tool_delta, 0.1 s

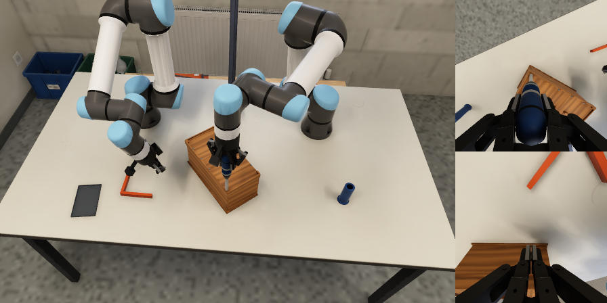R -255 1043 756, 29 94 20, -57 0 82, 2. L 2 875 656, 0 100 -2, -89 0 45, 34. Camera 1197, 0 78 63, 100 0 0

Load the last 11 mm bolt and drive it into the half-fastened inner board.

R465489502503488505498 L499499505500500500490
